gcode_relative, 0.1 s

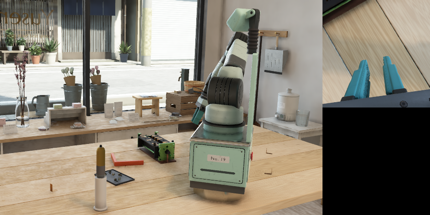R 196 -542 143, 37 16 -92, 40 -91 0, 26. Camera -153 1513 623, 25 -95 -20, -97 -26 3

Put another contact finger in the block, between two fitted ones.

G91 G1 X-21.6 Y-8.4 Z-1.4 A-2.5 B6.2 C-2.4 S26.2
